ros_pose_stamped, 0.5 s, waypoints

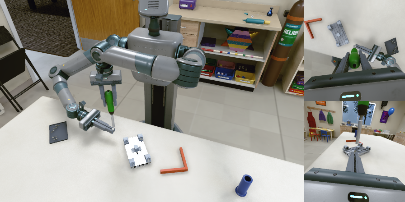R 486 -83 67, 9 98 -17, 100 -9 -1, 3. L 491 -64 268, 0 0 -100, 43 -90 0, 36. Base. Camera 1135 379 889, -73 -27 -63, -35 94 1
right_pose: {position: {x: 0.4859, y: -0.0834, z: 0.0674}, orientation: {x: -0.568, y: -0.511, z: -0.473, w: 0.439}}
right_gripper: {position: 0.0028}
left_pose: {position: {x: 0.4912, y: -0.0636, z: 0.2675}, orientation: {x: -0.976, y: -0.219, z: -0.001, w: 0.001}}
left_gripper: {position: 0.0361}
base: {forward: 0.0000, left: 0.0000, turn_left: 0.000}

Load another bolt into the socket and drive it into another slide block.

right_pose: {position: {x: 0.4851, y: -0.0815, z: 0.0677}, orientation: {x: -0.563, y: -0.513, z: -0.478, w: 0.437}}
right_gripper: {position: 0.0000}
left_pose: {position: {x: 0.4874, y: -0.0716, z: 0.2545}, orientation: {x: -0.976, y: -0.219, z: 0.001, w: -0.004}}
left_gripper: {position: 0.0265}
base: {forward: 0.0002, left: -0.0002, turn_left: 0.000}
